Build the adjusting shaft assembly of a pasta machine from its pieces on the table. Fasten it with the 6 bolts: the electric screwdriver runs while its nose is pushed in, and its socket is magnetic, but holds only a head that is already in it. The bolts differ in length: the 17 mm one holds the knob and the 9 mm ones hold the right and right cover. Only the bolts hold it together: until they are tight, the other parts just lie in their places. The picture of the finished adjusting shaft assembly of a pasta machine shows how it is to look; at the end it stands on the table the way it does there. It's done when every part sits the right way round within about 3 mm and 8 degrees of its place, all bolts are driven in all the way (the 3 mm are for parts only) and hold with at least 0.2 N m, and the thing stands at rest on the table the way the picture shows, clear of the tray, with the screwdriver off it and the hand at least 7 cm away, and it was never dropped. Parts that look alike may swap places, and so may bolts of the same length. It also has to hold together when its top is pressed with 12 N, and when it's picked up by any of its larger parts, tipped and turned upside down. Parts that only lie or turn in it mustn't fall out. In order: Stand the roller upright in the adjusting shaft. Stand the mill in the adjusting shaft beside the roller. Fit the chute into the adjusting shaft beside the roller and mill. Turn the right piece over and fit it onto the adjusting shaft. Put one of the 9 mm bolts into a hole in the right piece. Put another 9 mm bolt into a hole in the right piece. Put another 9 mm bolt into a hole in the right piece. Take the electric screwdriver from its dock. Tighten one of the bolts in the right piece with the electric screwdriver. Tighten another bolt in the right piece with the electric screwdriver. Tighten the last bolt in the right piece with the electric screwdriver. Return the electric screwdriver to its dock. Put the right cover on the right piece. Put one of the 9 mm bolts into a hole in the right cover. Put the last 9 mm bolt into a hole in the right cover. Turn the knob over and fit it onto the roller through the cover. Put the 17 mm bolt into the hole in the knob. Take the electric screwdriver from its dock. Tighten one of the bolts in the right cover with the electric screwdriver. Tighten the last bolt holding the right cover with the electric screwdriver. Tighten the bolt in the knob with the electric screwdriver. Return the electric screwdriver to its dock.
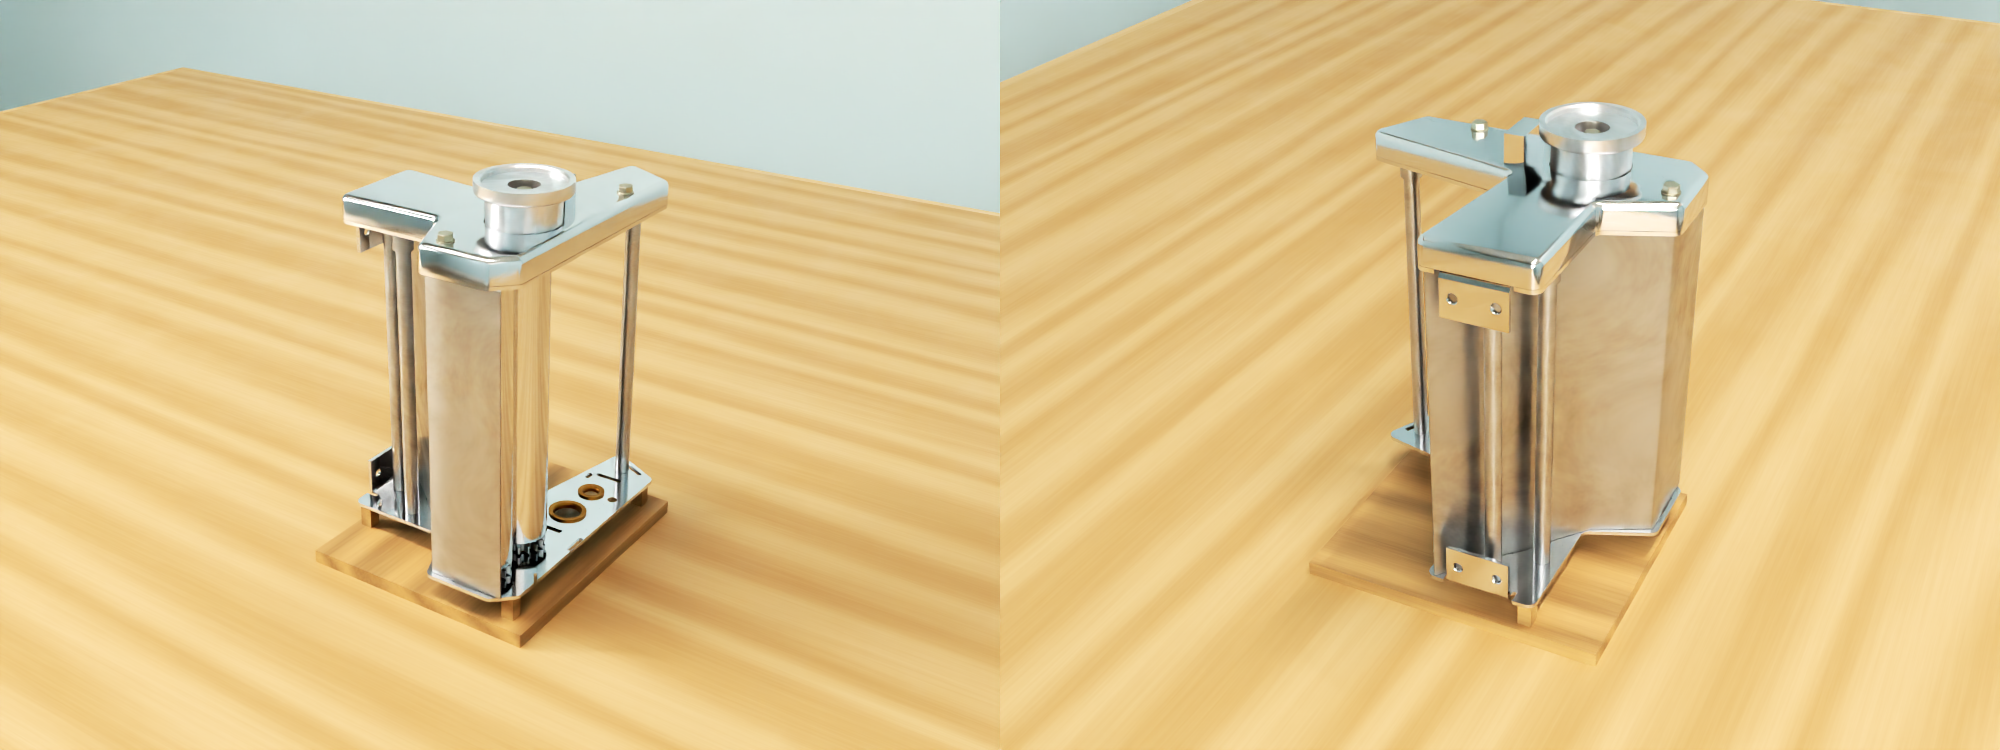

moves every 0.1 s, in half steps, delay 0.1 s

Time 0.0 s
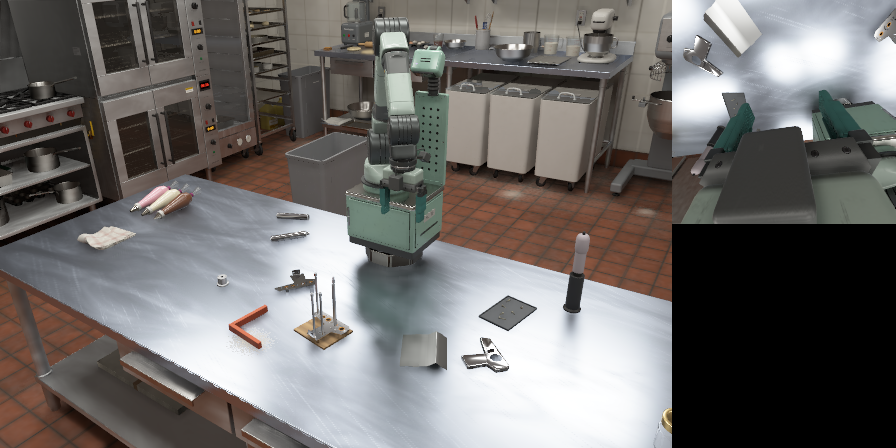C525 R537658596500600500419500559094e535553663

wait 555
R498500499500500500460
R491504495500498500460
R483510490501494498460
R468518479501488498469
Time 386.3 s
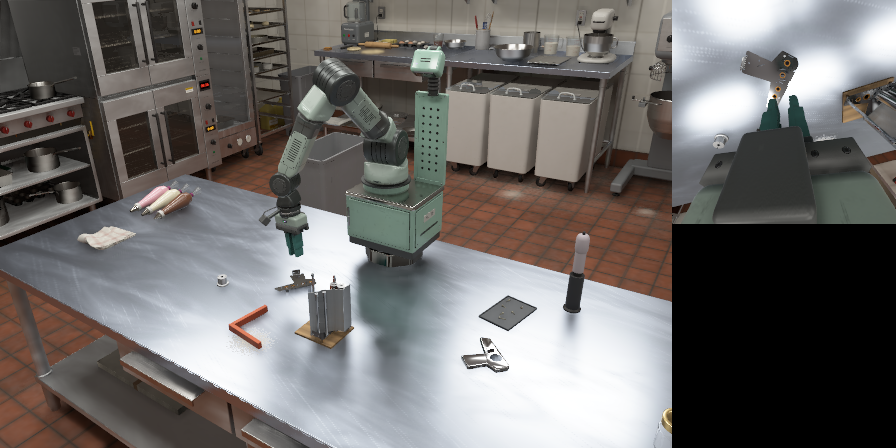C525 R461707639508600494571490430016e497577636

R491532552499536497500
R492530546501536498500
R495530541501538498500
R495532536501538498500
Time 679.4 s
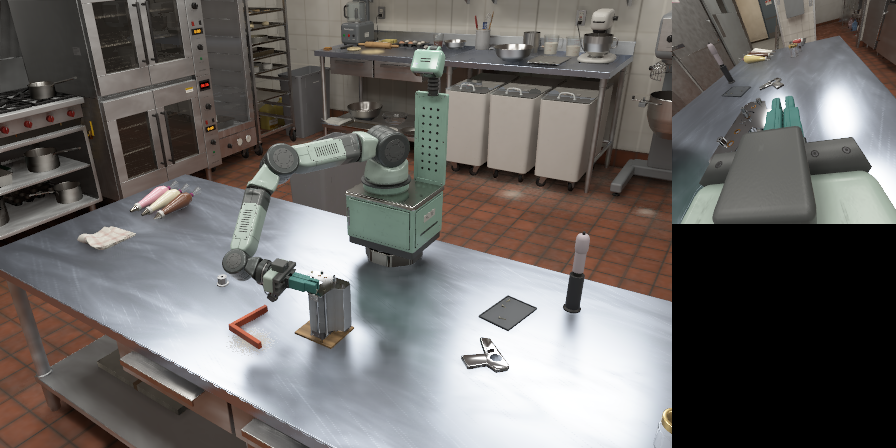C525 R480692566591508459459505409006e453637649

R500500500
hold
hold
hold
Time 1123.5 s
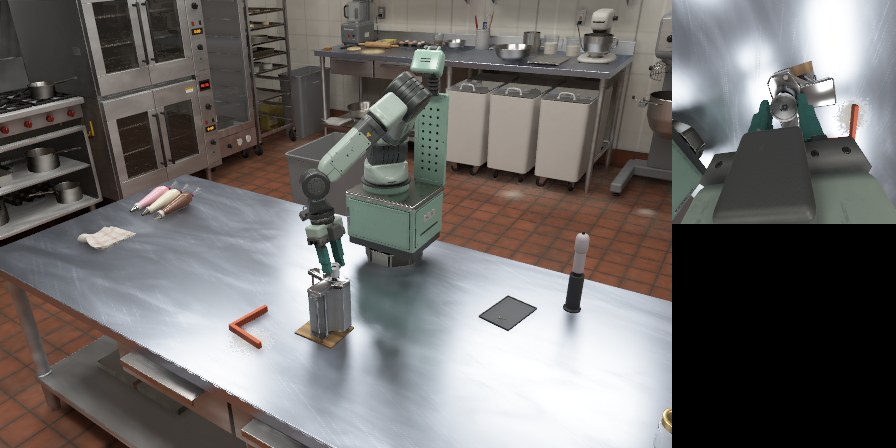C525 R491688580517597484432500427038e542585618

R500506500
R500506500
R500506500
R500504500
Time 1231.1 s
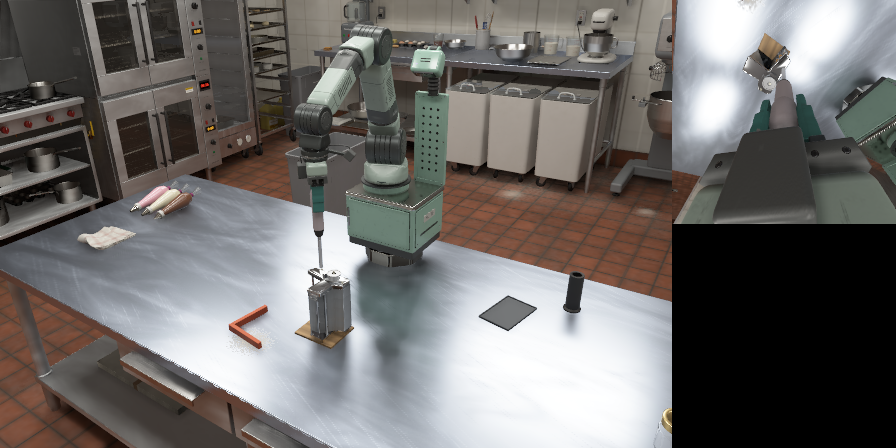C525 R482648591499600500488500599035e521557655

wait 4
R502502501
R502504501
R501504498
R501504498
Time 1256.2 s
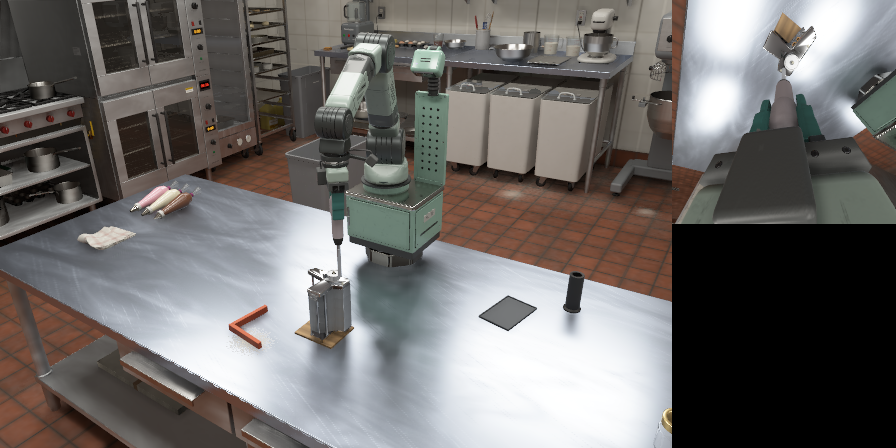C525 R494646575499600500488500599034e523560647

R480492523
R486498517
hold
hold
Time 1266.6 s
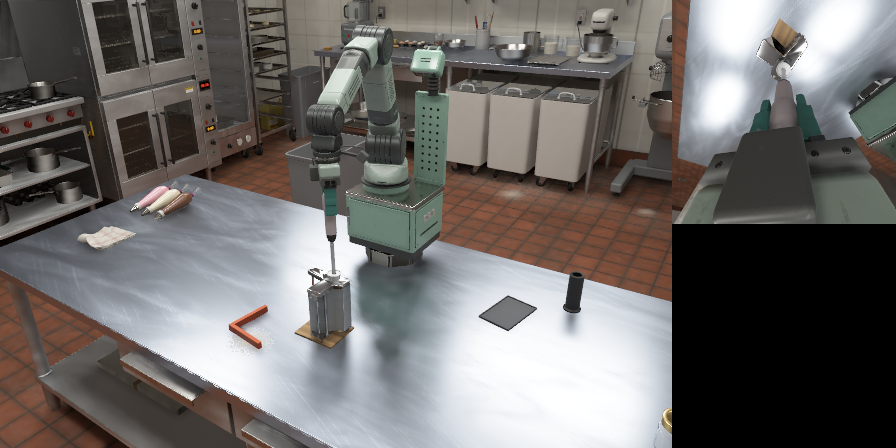C525 R490647583501600494487506599034e522557654

R499500502
R500500500503502502500
R499502497505502503500
R500504493507500504500
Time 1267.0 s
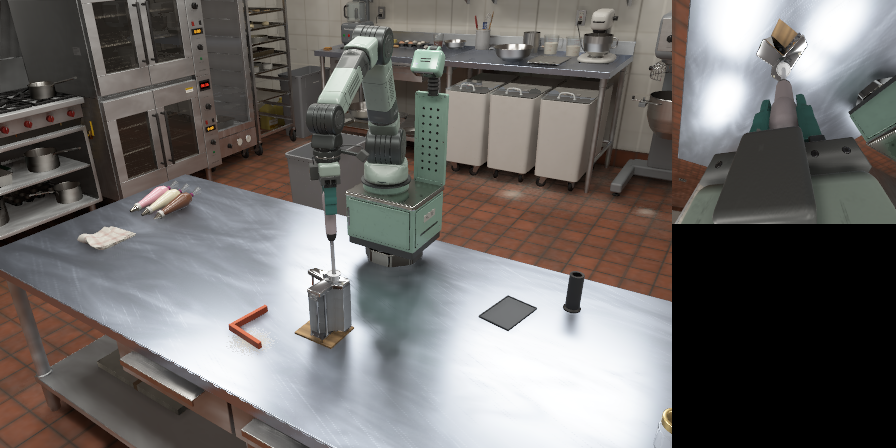C525 R490647583500600494488506599034e522557654

R501502491508500502500
R501502491507500504500
R501502491505500503500
R500502493503500502500
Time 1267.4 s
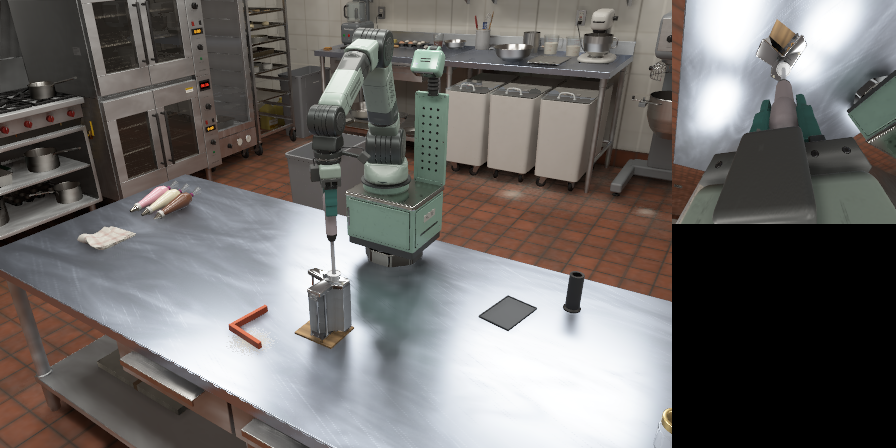C525 R491647581500600499488501599034e522558651

hold
hold
hold
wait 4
R498506499
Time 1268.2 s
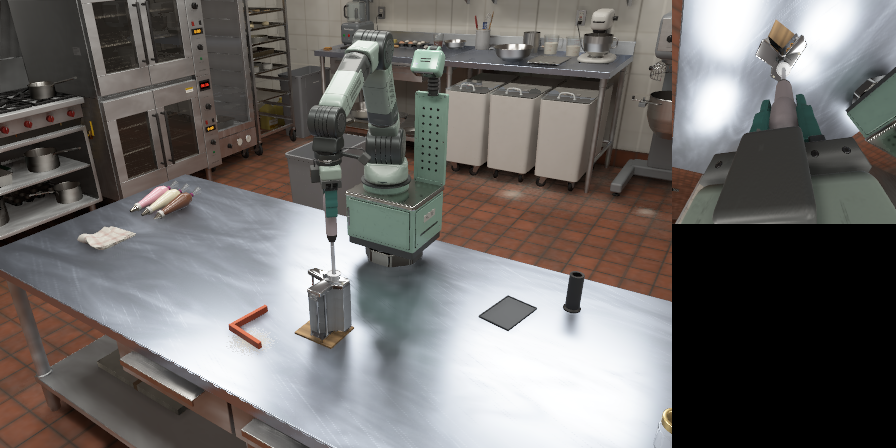C525 R491647580499600500488500599034e522559650

R498510499
hold
R500508500
hold
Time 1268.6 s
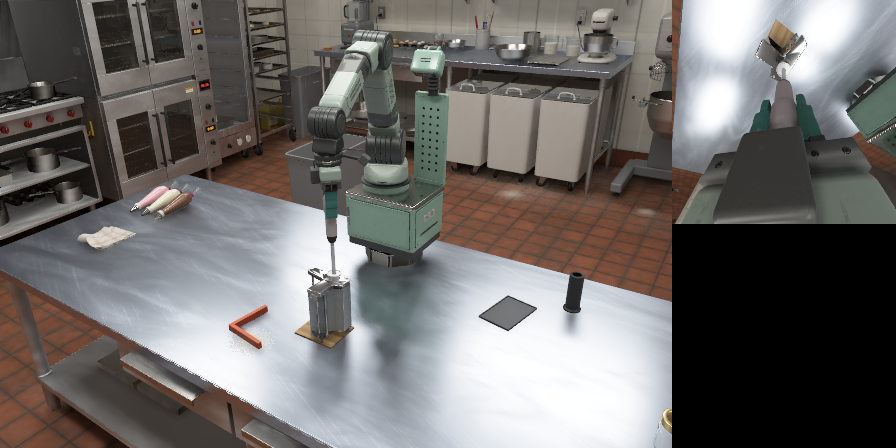C525 R491647580500600500488500599034e522559649

hold
R498508499
hold
hold
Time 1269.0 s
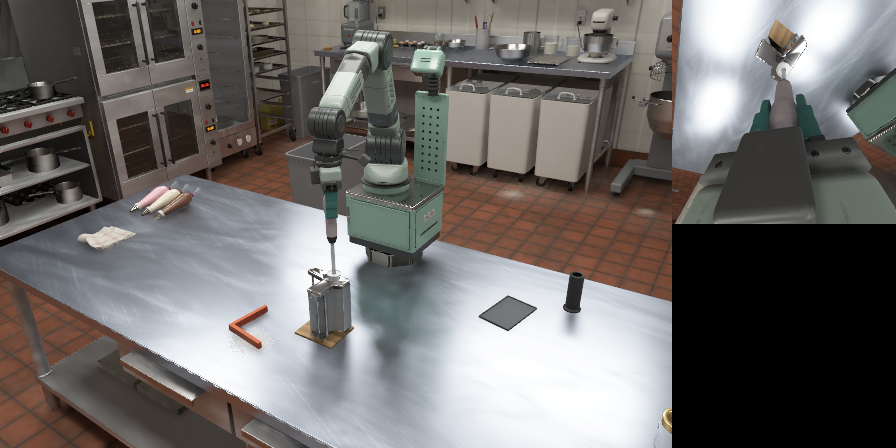C525 R491648580500600501488499599034e522559649

hold
R500508500
hold
hold
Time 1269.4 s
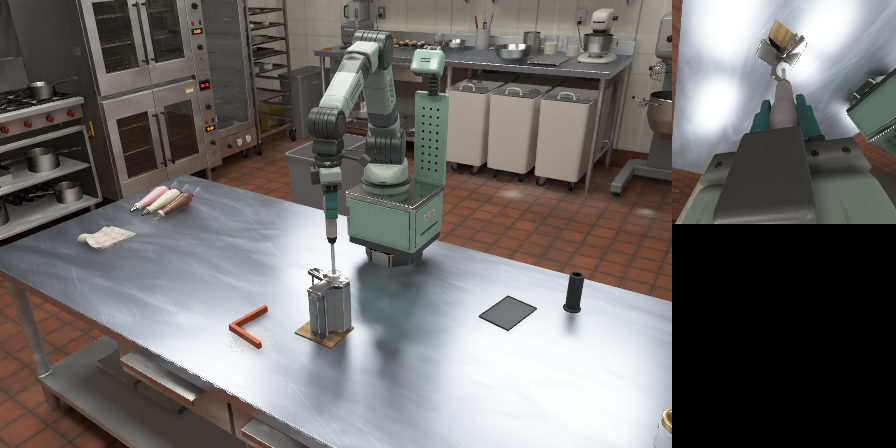C525 R491648580500600500488499599034e522559649

hold
R498508499
hold
hold
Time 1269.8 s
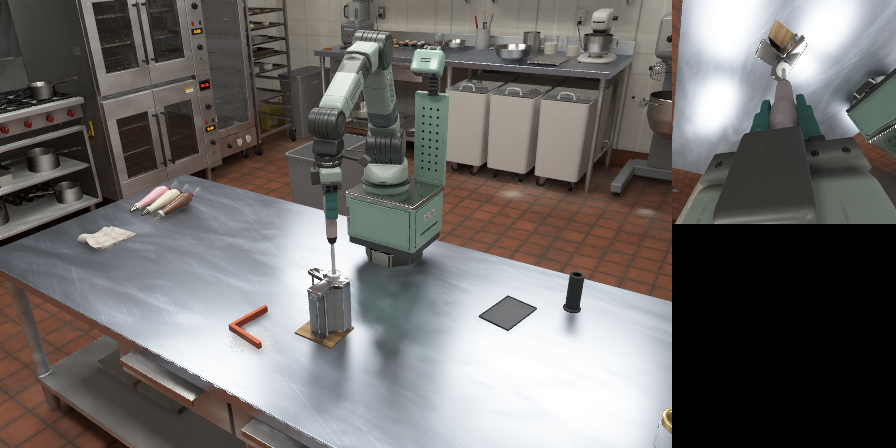C525 R491648580500600501488499599034e522559649

hold
R500508500
hold
hold
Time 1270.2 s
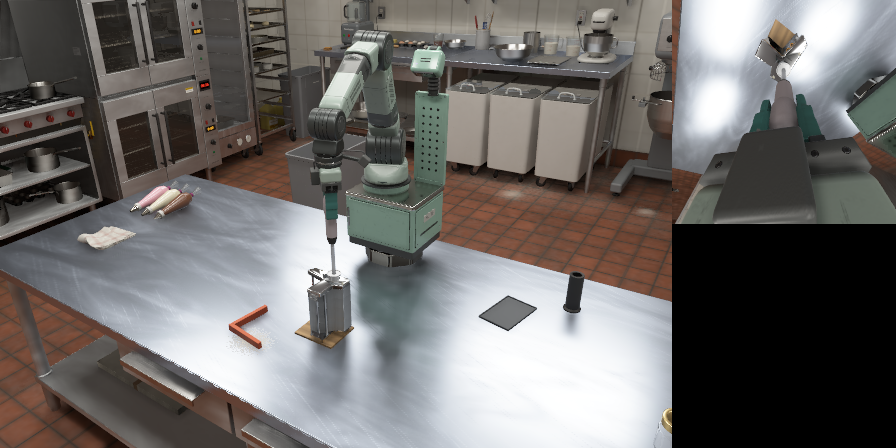C525 R491648580500600500488499599034e522559649

R498508499
hold
hold
R500508500
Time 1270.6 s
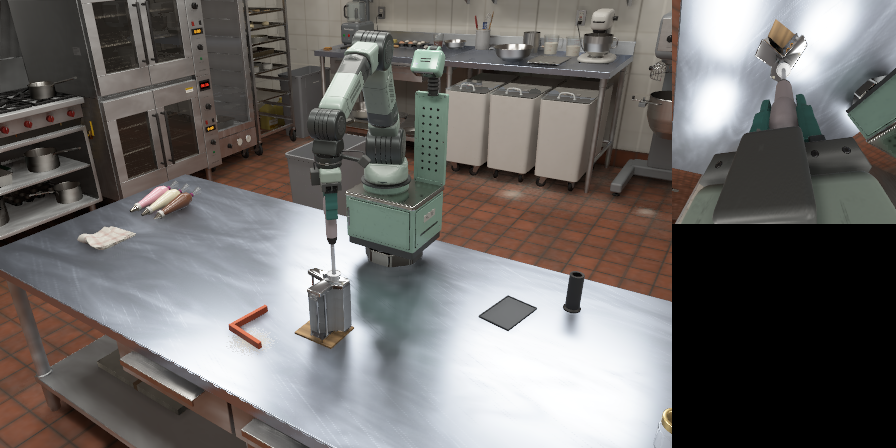C525 R491648580500600501488499599034e522559649

hold
hold
R498508499
hold
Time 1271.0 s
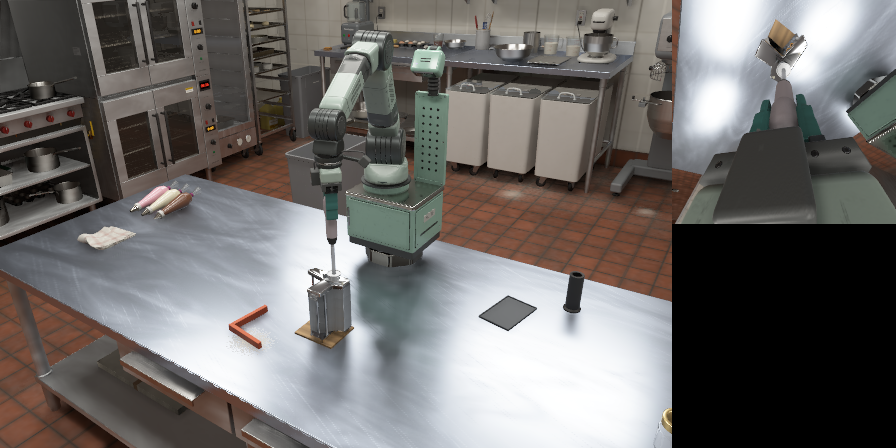C525 R491648580499600500488499599034e522559649

hold
hold
R500508500
hold
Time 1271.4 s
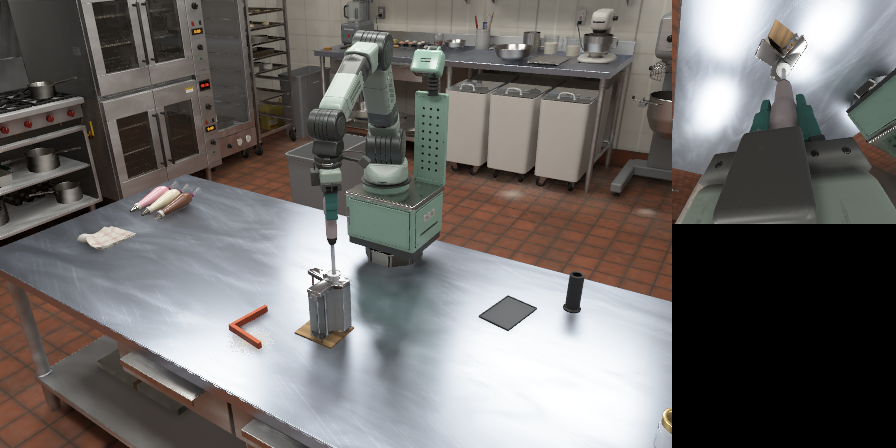C525 R491649580500600501488499599034e522559649

hold
R498508499
hold
hold
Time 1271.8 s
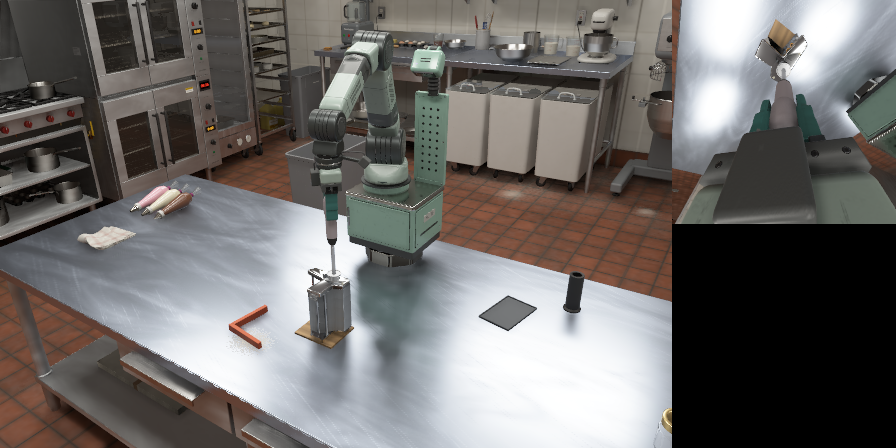C525 R491649580500600501488499599034e522559649

hold
hold
R500508500
hold
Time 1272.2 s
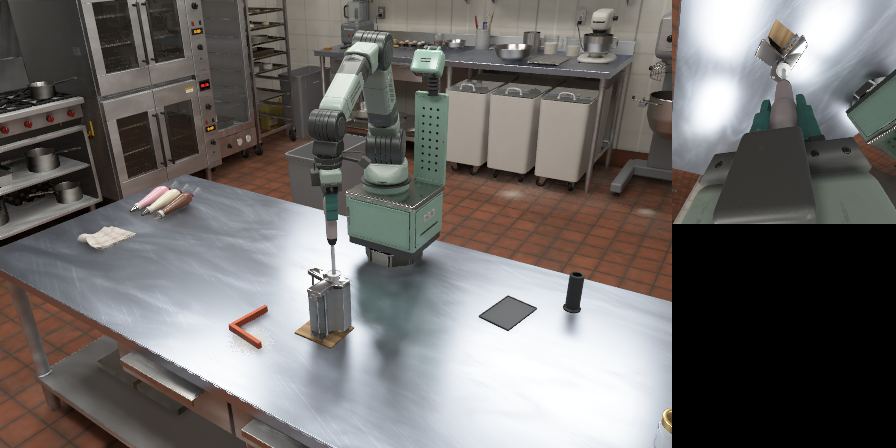C525 R491649580499600501487499599034e522560649

hold
R498508499
hold
hold
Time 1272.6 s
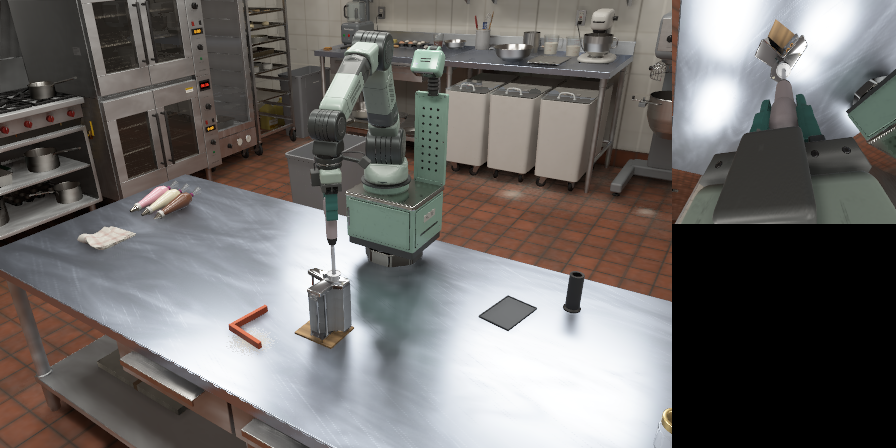C525 R491649580500600501488499599034e522559649

hold
hold
hold
hold
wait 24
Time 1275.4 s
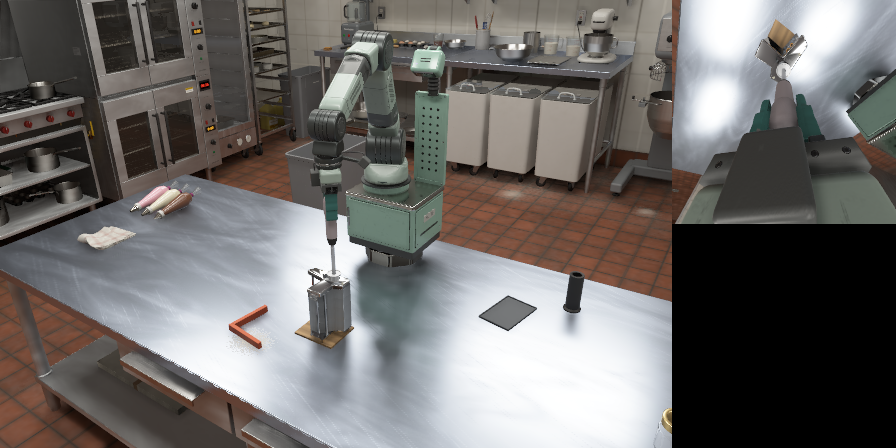C525 R491649580500600501488499599034e522560649

hold
hold
hold
hold
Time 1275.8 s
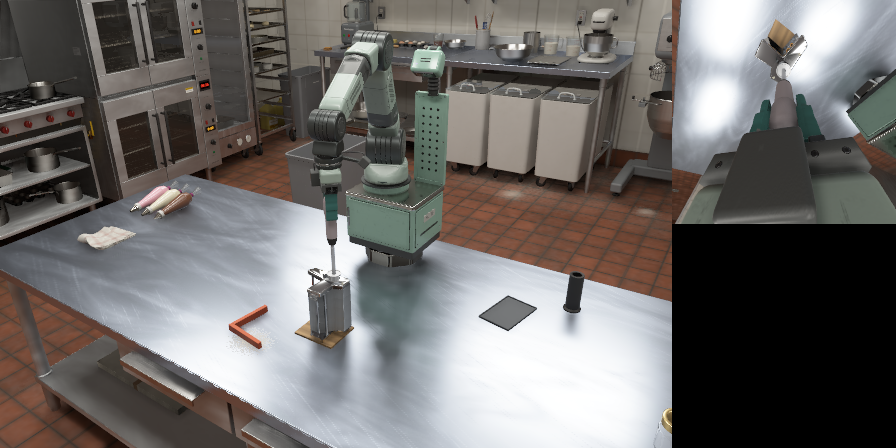C525 R491649580500600501488499599034e522560649

hold
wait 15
R500506500
hold
R500502500
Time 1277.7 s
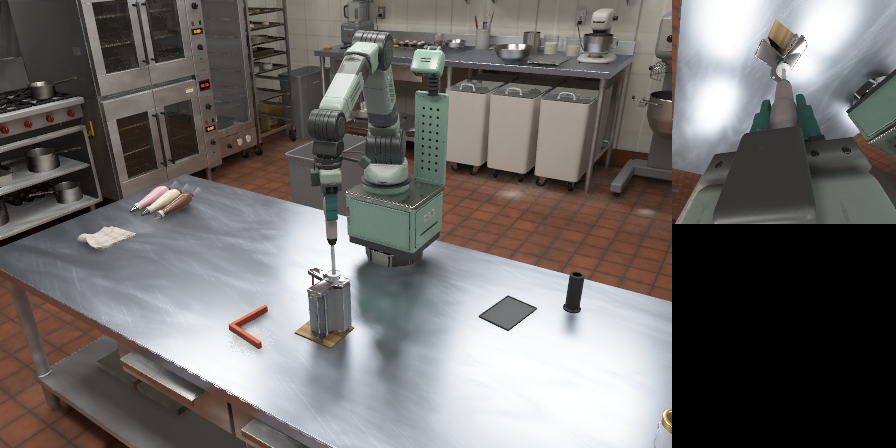C525 R491649580499600500488500599034e522559649

R500498500
R500494500
R498488499
R498482499
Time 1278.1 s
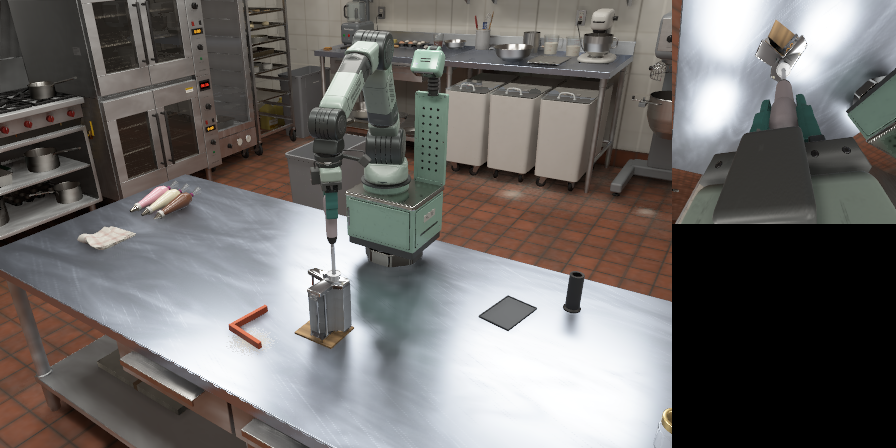C525 R491648580499600500488500599034e522559649

R498476499
R500480500
R500484500
R500488500
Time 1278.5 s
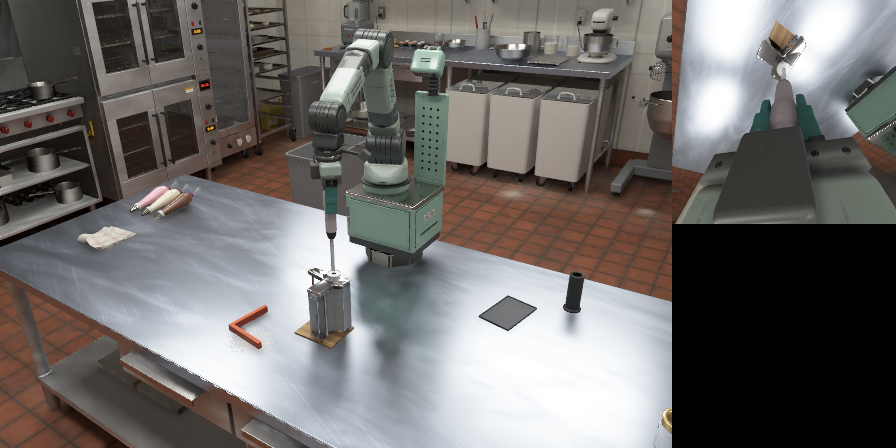C525 R490644580499600500488500599034e522559650

hold
hold
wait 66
R507494500
R516490500500498500500
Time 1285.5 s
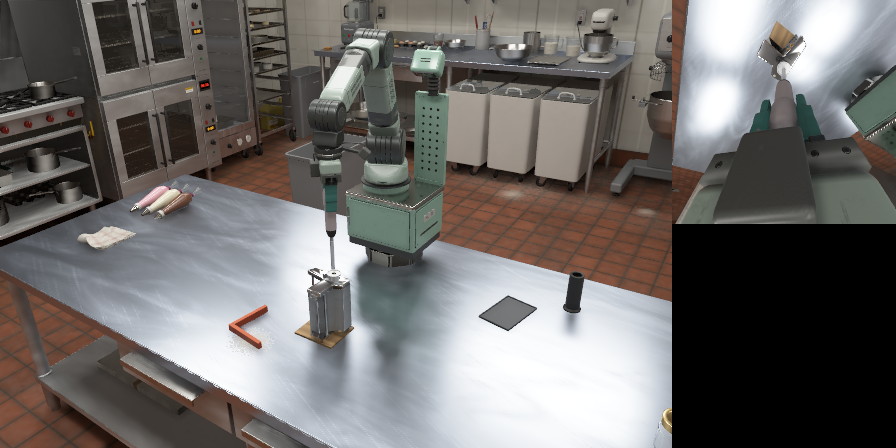C525 R490643580499600500488500599034e523558651

R537488503500496500500
R559490506500494500500
R581492507500492500500
R595494508500490500500
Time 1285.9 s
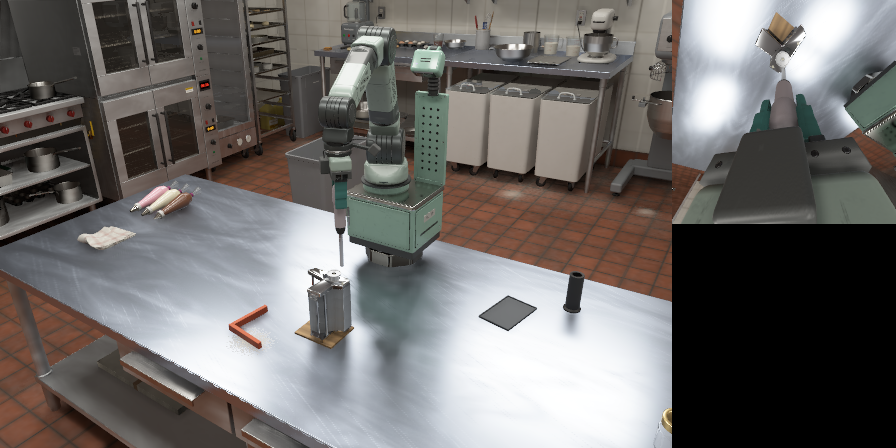C525 R498641581499600500485500599034e526557654

R602498507501488498500
R606500508501488498500
R603498508500490500500
R608496509500490500500
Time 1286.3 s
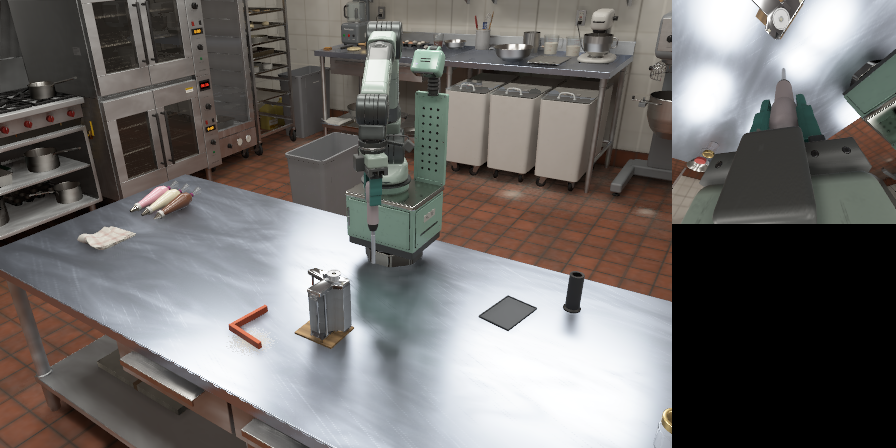C525 R520641583499600500477500597034e532554658

R605496509500488500500
R605498509500488500500
R606500508498490499500
R604500507499490497500
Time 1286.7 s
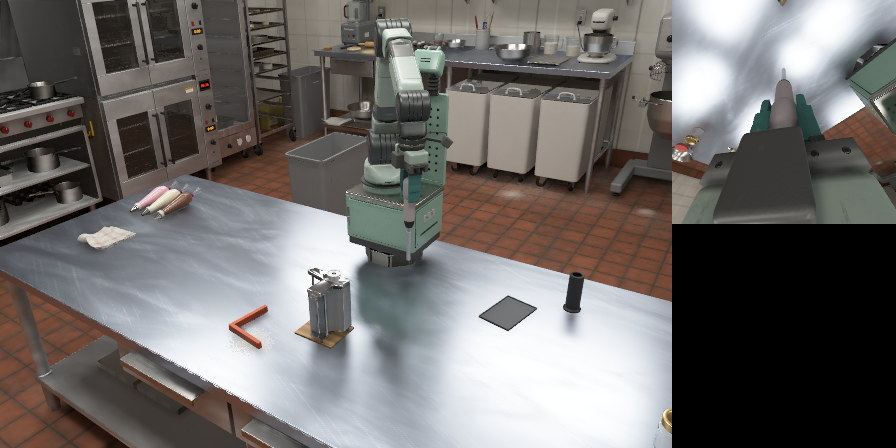C525 R544641585498600500469500595034e537553661

R606500508501488498500
R602498507500488500500
R606498508500488500500
R606496508500490500500
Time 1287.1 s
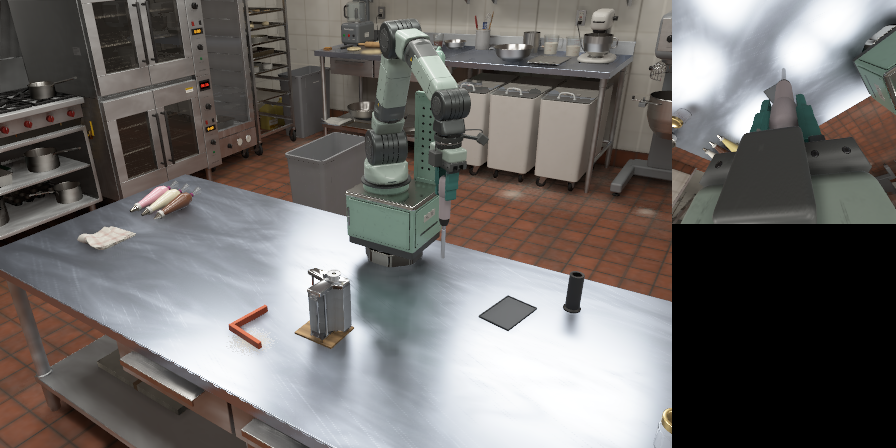C525 R566641587499600500461500592034e543554660

R606498508500490500500
R606498508500488500500
R603498508501488498500
R603498508501490498500
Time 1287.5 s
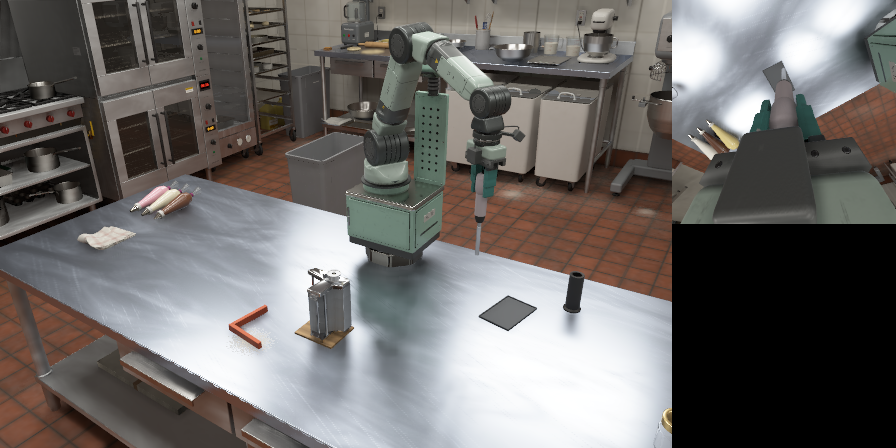C525 R590641588499600500454500589034e550557655

R606498508498490499500
R606498508498488499500
R606498508500488500500
R606500508500490500500
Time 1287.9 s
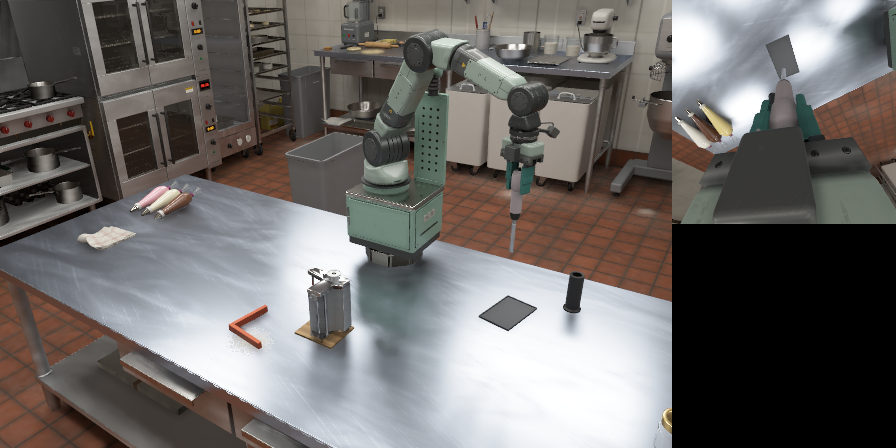C525 R613641590499600499446500584034e560562650

R605500509500490500500
R604498511499488497500
R605500509499488497500
R603502508500490500500
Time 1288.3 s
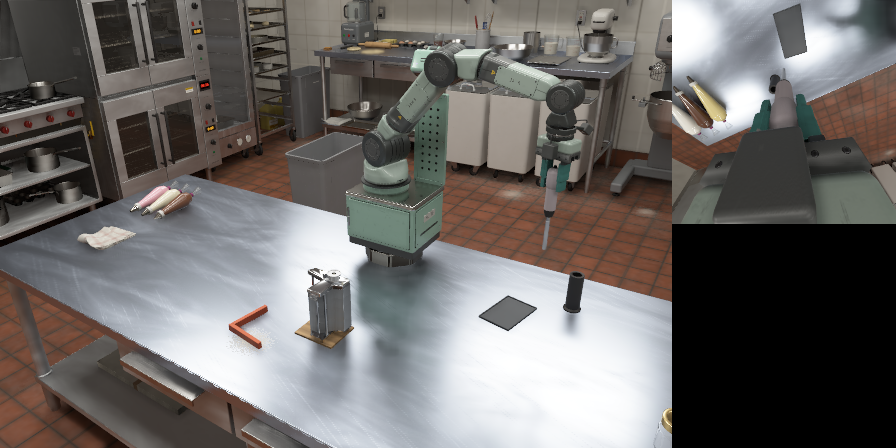C525 R636641593499600500440500580034e574571645

R590516508500490500500
R570532506498492499500
R546548503
R527556502500498500500
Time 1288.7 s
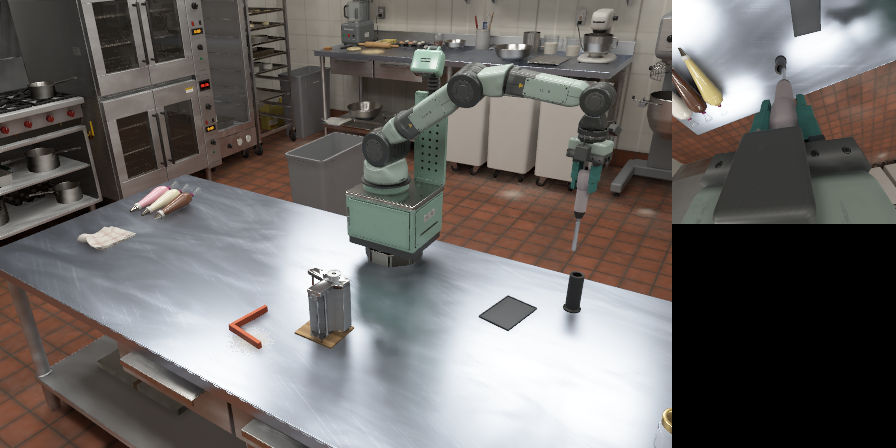C525 R655645594499600499434500575034e589585641

R512548500
R503534499
R500518500
hold
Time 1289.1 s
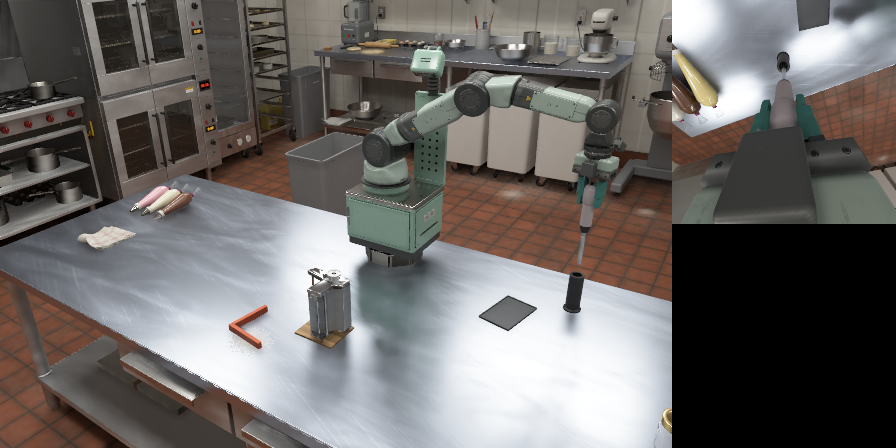C525 R659655595499600499433500574034e592589640

hold
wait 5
R500500500
R498508499
R498522499
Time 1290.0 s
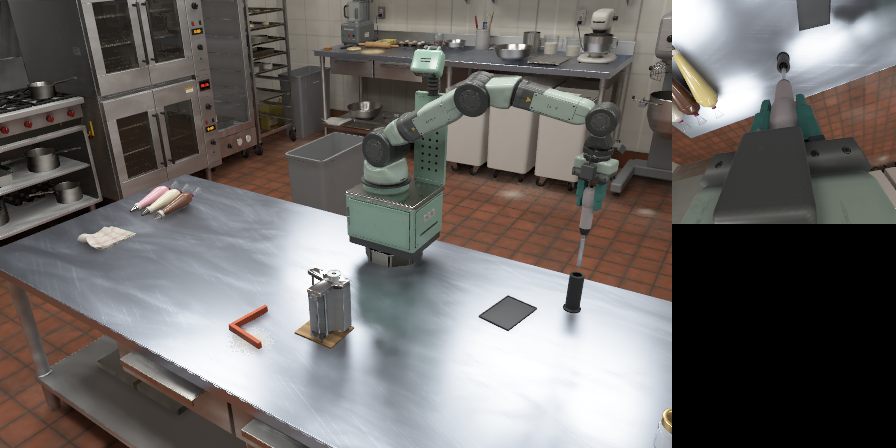C525 R659656595499600499433500574034e592590640

R500542500
R499560502
R499574502
R498580499e503524483
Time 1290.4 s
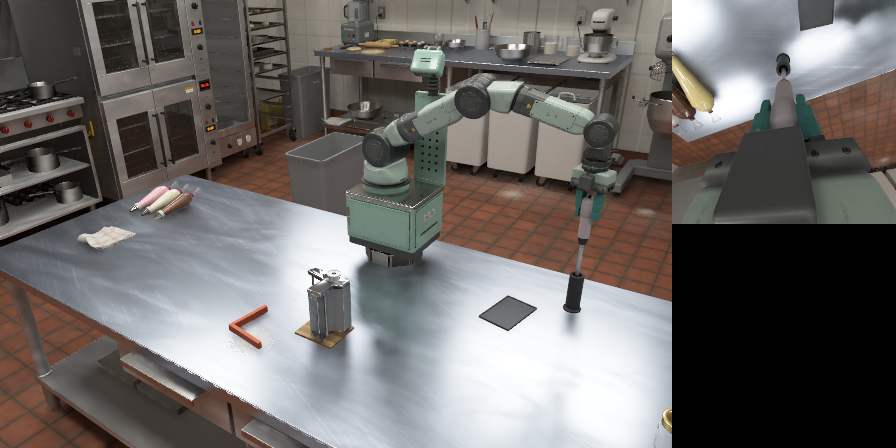C525 R659665595499600499433500574034e592591639

R498576499
R500568500
R500550500
R501534498
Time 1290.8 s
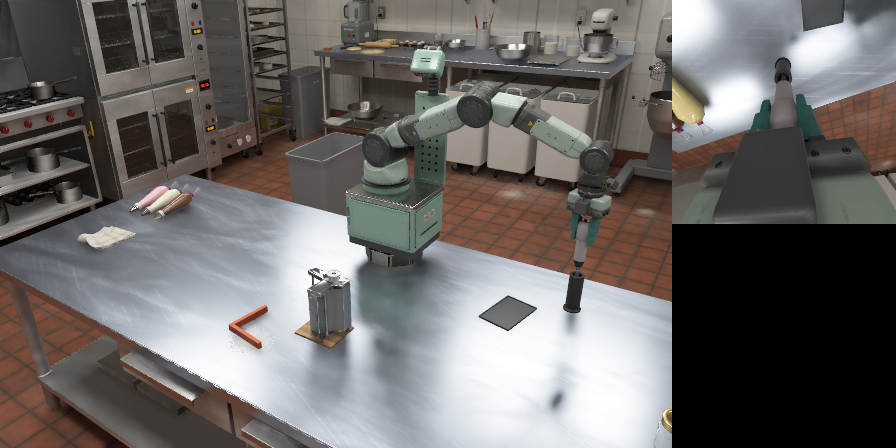C525 R659682595499600499433500574034e594597636

R500520500
R500510500
hold
hold
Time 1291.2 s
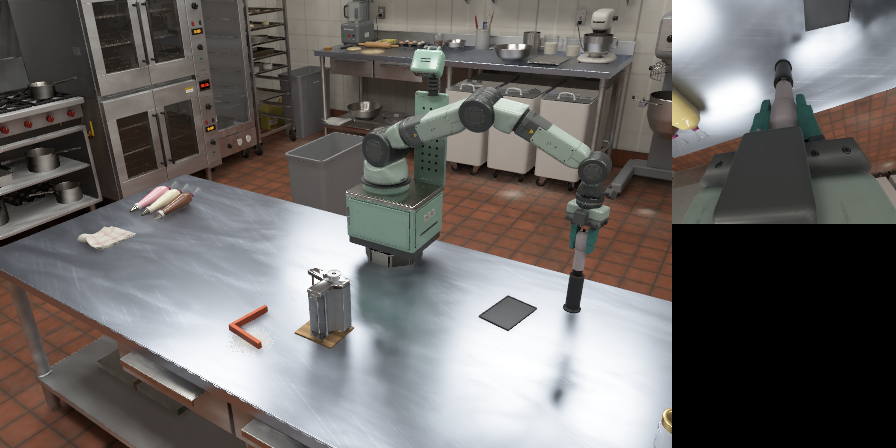C525 R659688595499600499433500574034e595599635

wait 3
R500500500
R500502500
R500506500
R500508500
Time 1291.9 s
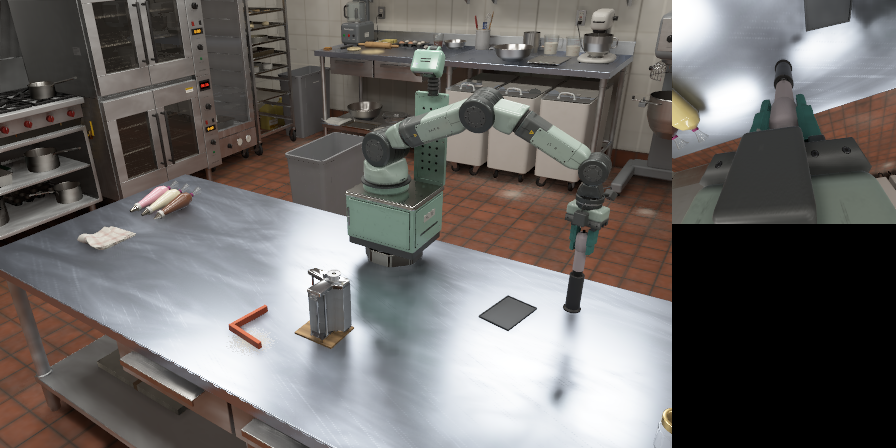C525 R659689595499600499433500574034e595599635

R500508500
R500508500
R500498500
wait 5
R500500500500500500518
hold
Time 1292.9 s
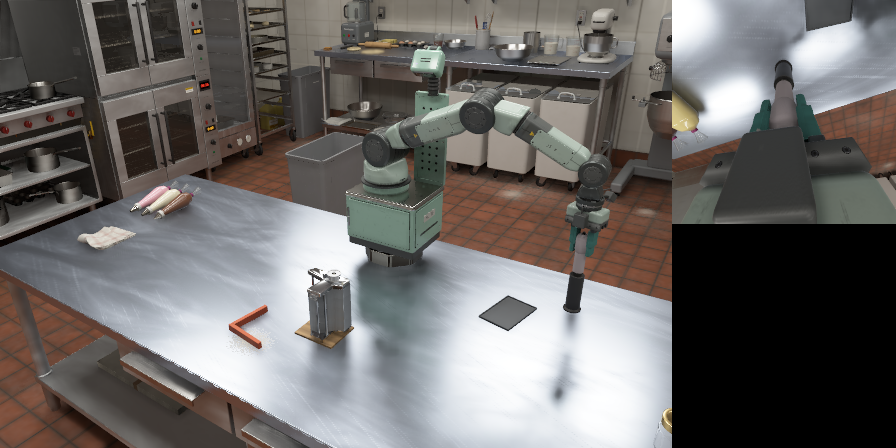C525 R659690595499600499433500574034e595600635

hold
R499500502
hold
R500492500
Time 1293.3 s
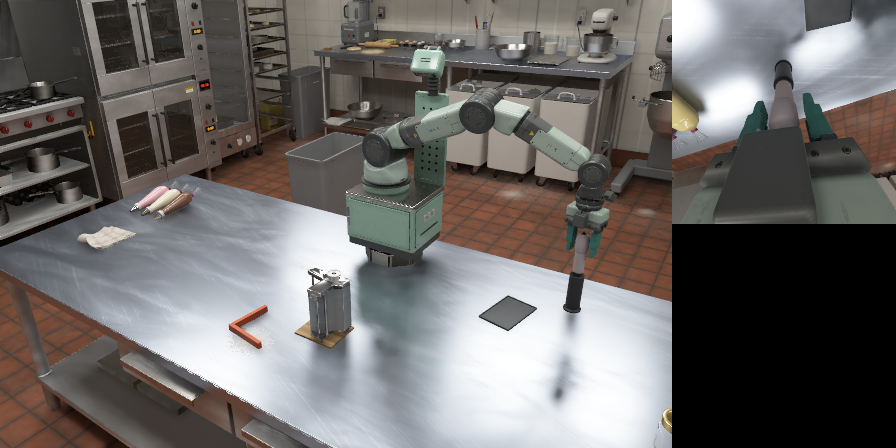C525 R659690595499600499433500574052e595600635

R500480500
R501460498
R501440498
R500430500
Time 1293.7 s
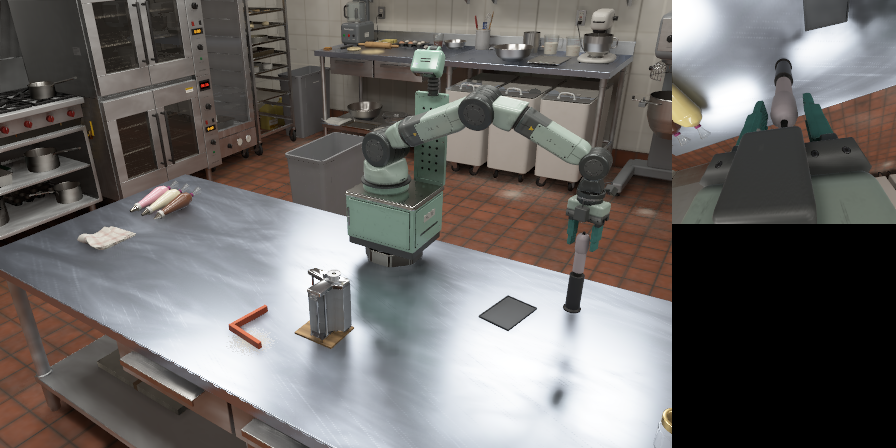C525 R659683595499600499433500574052e595598636

R500428500
R500444500
R499466502
R499484502
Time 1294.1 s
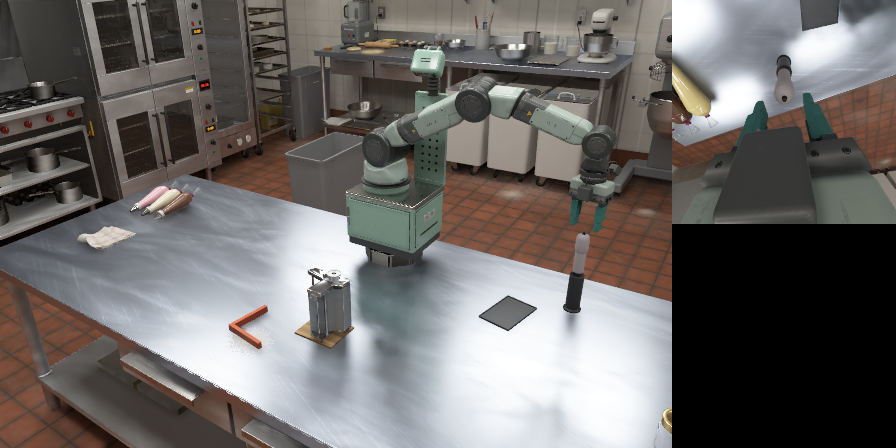C525 R659670594499600499433500574052e593593638

R500494500
hold
hold
hold
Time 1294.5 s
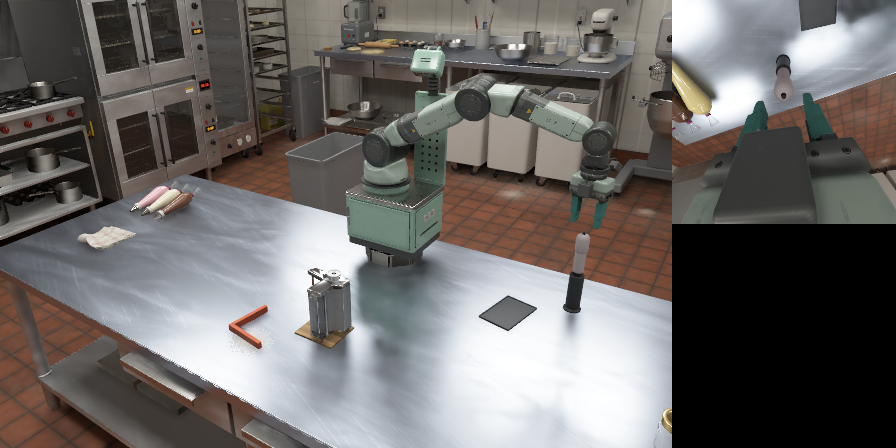C525 R659668595499600499433500574052e592592638

hold
hold
hold
hold
